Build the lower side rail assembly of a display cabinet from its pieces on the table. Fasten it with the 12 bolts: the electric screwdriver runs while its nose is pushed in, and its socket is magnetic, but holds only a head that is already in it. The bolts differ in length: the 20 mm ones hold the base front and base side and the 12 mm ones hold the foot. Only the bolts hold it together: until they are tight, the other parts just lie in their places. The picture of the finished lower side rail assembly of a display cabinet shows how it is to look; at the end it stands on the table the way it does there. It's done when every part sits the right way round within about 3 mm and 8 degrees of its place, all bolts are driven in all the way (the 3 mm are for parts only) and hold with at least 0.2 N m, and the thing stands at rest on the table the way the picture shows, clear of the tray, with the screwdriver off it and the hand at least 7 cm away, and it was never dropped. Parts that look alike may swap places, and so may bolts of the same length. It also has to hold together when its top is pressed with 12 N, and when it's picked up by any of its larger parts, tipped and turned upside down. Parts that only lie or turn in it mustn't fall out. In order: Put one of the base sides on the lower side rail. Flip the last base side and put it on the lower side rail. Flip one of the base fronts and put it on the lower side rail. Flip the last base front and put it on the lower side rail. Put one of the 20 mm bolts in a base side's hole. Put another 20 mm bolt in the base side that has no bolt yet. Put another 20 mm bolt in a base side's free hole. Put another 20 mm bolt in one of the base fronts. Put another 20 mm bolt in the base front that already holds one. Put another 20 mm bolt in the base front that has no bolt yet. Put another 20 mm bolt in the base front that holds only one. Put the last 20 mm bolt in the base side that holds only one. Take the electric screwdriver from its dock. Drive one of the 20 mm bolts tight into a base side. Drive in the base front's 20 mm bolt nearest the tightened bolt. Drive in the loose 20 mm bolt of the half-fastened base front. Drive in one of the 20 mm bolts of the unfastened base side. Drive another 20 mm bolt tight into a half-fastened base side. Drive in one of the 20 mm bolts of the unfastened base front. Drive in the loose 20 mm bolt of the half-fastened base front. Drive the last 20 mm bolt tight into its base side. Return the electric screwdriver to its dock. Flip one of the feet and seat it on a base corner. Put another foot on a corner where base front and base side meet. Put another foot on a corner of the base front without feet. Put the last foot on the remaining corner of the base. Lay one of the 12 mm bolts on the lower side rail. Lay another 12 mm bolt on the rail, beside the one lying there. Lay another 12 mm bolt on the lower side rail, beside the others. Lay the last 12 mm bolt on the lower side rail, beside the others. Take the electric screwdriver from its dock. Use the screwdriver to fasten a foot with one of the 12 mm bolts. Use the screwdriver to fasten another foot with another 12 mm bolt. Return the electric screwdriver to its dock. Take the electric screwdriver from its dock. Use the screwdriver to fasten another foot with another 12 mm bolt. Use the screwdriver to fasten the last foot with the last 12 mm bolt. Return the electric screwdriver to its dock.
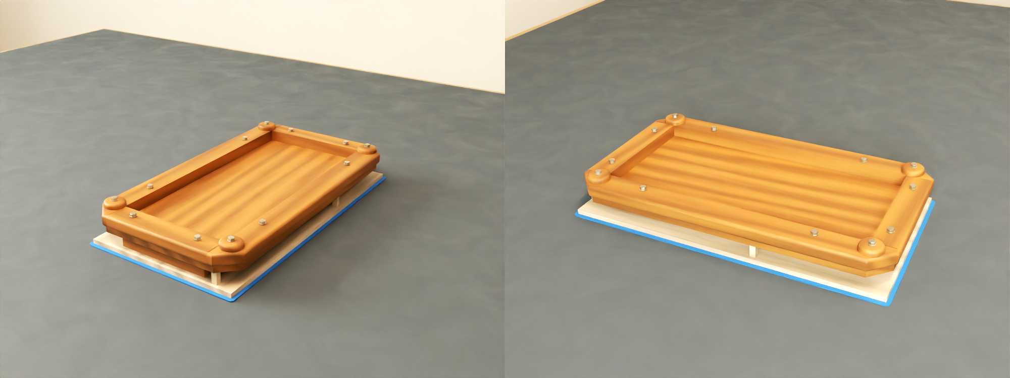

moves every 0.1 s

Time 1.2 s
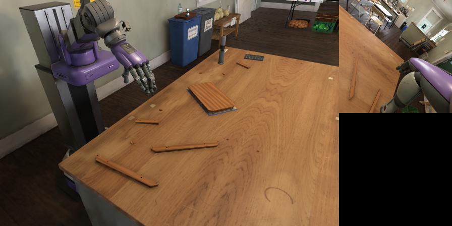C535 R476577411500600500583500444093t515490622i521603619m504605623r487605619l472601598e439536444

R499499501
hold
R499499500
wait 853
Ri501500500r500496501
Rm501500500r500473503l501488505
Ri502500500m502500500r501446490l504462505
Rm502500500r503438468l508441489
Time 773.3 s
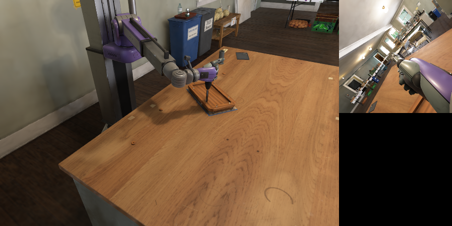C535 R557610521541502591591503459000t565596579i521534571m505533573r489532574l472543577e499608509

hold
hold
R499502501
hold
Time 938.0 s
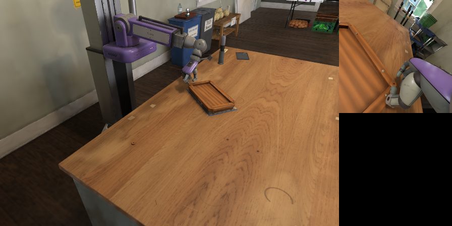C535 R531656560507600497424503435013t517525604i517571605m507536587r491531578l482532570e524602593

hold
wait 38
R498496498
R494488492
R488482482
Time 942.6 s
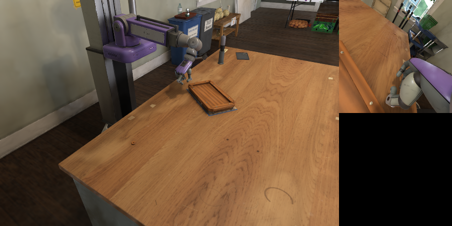C535 R520648542507600498424504435013t517525604i517571605m507536587r491531578l482532570e516595580

R471491454
R471492454
R471494453
R470496453
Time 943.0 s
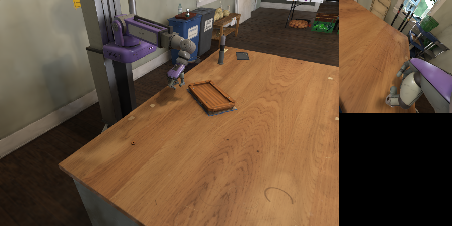C535 R508646523507600498424504435013t517525604i517571605m507536587r491531578l482532570e506593564

R470497453
R470498454
R470498454
R471499454
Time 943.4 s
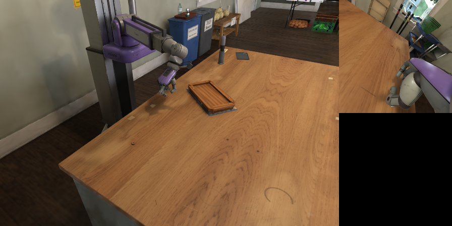C535 R496645504507600498424504435013t517525604i517571605m507536587r491531578l482532570e497592548

R471500454
R471501453
R471502454
R472503454
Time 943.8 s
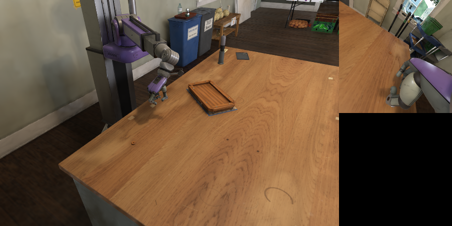C535 R484645485507600498424504435013t517525604i517571605m507536587r491531578l482532570e489593531

R471505454
R472508454
R472511455
R473515455
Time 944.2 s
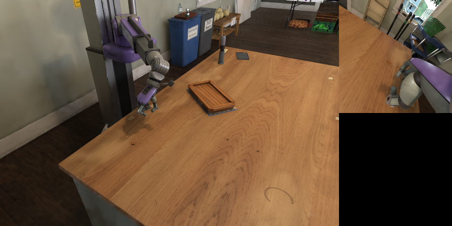C535 R473649466507600498424504435013t517525604i517571605m507536587r491531578l482532570e480595514

R474518457
R474521457
R474524458
R476524462
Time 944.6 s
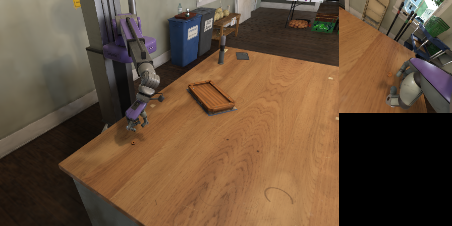C535 R462658448507600498424504435013t517525604i517571605m507536587r491531578l482532570e472603497

R481522469
R487519479
R493517489
R497513496
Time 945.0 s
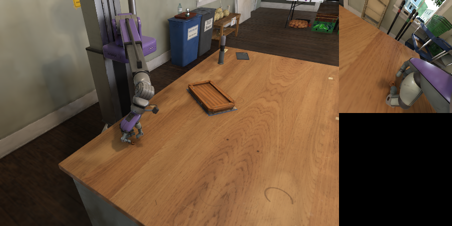C535 R458666441507600497424504435013t517525604i517571605m507536587r491531578l482532570e467610487

hold
R500501501
hold
hold
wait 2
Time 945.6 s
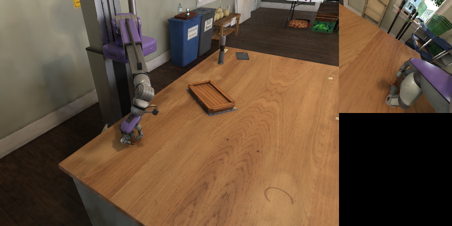C535 R457667441507600497424503435013t517525604i517571605m507536587r491531578l482532570e467612487

hold
R500500501
R501503501
R502505501500500499500
R501506501
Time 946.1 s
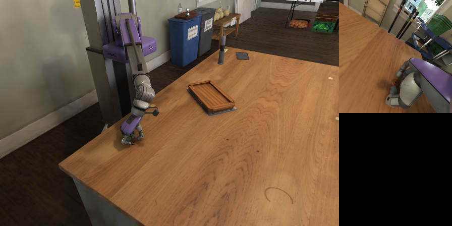C535 R458669441508600497424504435013t517525604i517571605m507536587r491531578l482532570e467613488

R500506501
R500506501
R500505501
hold
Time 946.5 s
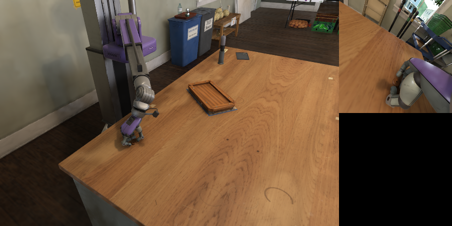C535 R458670441508600496424503435013t517525604i518570604m507536587r491531578l482532570e467615488

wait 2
Ri499500502
hold
R501503501t500502500
Rt500501499i500500501
Rt500504499i500497500m500500498r500500498l501500499
Rt501506498i501494499m500498496r500499496l501499496
Rt501507498i501492498m500498496r500499496l501499496
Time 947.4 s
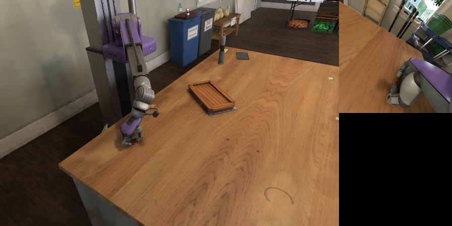C535 R458670441508600496424503435008t517529603i518568604m507535585r492531576l482532568e467615488

Rt501506498m500498496r500499496l501499496
Rt500502500i500498501m500498496r500499496l501500496
Rt500503500i500498501m500498496r500499496l501500496
R500502501t500504499i500496500m500499496r500499496l501500496
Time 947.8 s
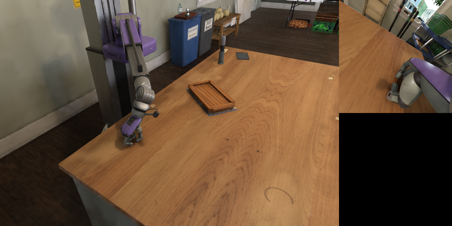C535 R458670441508600497424504435000t518533603i518564603m507532580r492530572l483531563e467615488

R500503501t501506498i501495499m500499496r500499496l501500496
Rt500505499i500496500m500499496r500499496l500500496
Rt500503499i500498500m500499496r500499496
Rt500505498i500496499m500500498r500500497l500499500
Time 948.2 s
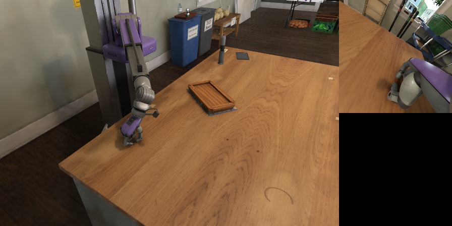C535 R458670441508600496424504435000t518533604i518563603m507531575r492528567l483531558e467615488

Rt500508496i501494498m500501498
Rm500501498r500501498l501500500
Ri501493498m500501498r500500497
Rm500500497
Rr500500497
Rm500500498
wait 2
R500502501
R500501501
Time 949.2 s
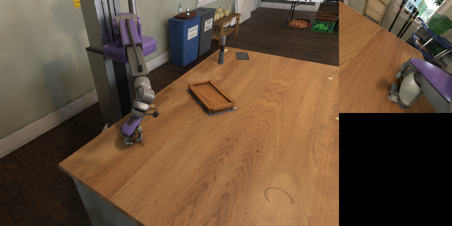C535 R458670441508600497424504435000t518533604i518563603m507532570r492529565l484531557e467615488

R500500501
R500498501l500499500
R502492502
R506482504t501508496
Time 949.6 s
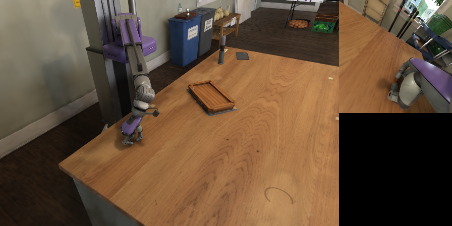C535 R458669441508600497424504435000t518533604i518563604m507532570r492528564l483530556e467614488

R515473509l500501501
R525469516
R533468521
R537467523
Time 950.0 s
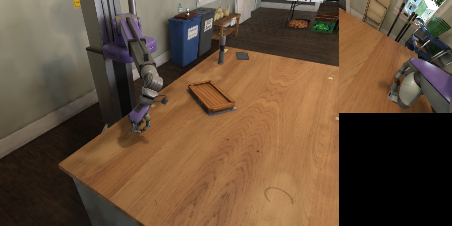C535 R469656448508600497424504435000t518533604i518563604m507532570r492529564l483531557e475604493

R538471523l501500500
R539474524
R541480525501500500500
R543484526
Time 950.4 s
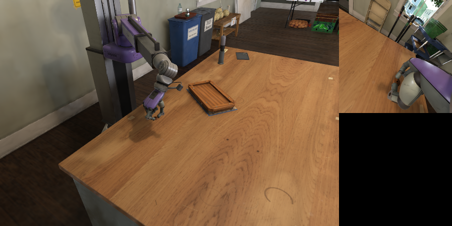C535 R486646457507600497424504435000t518533604i518563604m507532570r492529564l483531556e489595502

R545491527
R546496528
R545499527
R546499527
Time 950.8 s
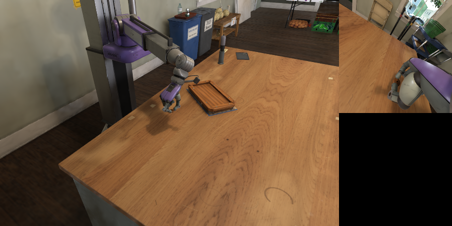C535 R504645469507600497424504435000t518533604i518563604m507532570r492529564l483531556e504593512

R545499528
R545500528
R545502527500499500500
R545504526
